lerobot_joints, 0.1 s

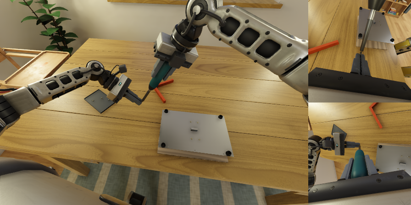R joints 81 5 -72 79 -93 81 49, 452 113 259, -3 42 -91, 37 -84 -40, 31. L joints 34 54 -46 87 -68 66 -79, 445 200 100, 4 -79 -62, -100 -6 0, 2. Torso joints 426. Base. Head 18 50. Camera 114 24 534, 61 20 -77, 31 -95 0
{"right_j1.pos": 81.0, "right_j2.pos": 5.5, "right_j3.pos": -72.0, "right_j4.pos": 79.1, "right_j5.pos": -92.6, "right_j6.pos": 81.5, "right_j7.pos": 48.7, "right_grip.pos": 28, "left_j1.pos": 33.9, "left_j2.pos": 54.0, "left_j3.pos": -45.6, "left_j4.pos": 86.9, "left_j5.pos": -68.0, "left_j6.pos": 66.2, "left_j7.pos": -79.0, "left_grip.pos": 2, "t1.pos": 425.6, "forward.pos": 0.0, "left.pos": 0.0, "turn_left.pos": 0.0, "pan.pos": 17.9, "tilt.pos": 50.0}

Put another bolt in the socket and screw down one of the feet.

{"right_j1.pos": 80.9, "right_j2.pos": 5.6, "right_j3.pos": -72.4, "right_j4.pos": 79.4, "right_j5.pos": -92.7, "right_j6.pos": 80.8, "right_j7.pos": 37.2, "right_grip.pos": 19, "left_j1.pos": 33.8, "left_j2.pos": 54.0, "left_j3.pos": -45.6, "left_j4.pos": 87.0, "left_j5.pos": -68.0, "left_j6.pos": 66.2, "left_j7.pos": -79.0, "left_grip.pos": 0, "t1.pos": 425.7, "forward.pos": 0.1, "left.pos": 0.1, "turn_left.pos": 0.0, "pan.pos": 17.8, "tilt.pos": 50.0}
